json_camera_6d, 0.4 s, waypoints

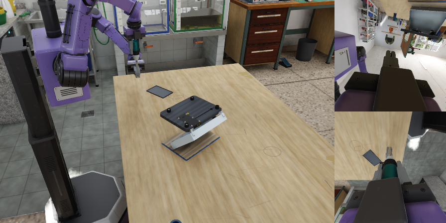R -161 -309 1340, -2 79 62, -91 24 -35, 35. L -159 -198 1420, 18 61 -77, 98 -11 14, 1. Base. Camera 827, -1 -84 -55
{"right": {"position": [-0.161, -0.309, 1.340], "rotation": [0.421, 0.566, -0.709, -0.907, 0.242, -0.345], "gripper": 0.035}, "left": {"position": [-0.159, -0.198, 1.420], "rotation": [-0.005, 0.781, 0.624, 0.983, -0.109, 0.144], "gripper": 0.001}, "base": [0.000, 0.000, 0.000]}

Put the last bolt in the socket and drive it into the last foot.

{"right": {"position": [-0.161, -0.310, 1.339], "rotation": [0.422, 0.568, -0.707, -0.906, 0.240, -0.348], "gripper": 0.001}, "left": {"position": [-0.159, -0.198, 1.420], "rotation": [-0.006, 0.781, 0.624, 0.983, -0.109, 0.146], "gripper": 0.016}, "base": [0.000, 0.000, 0.000]}
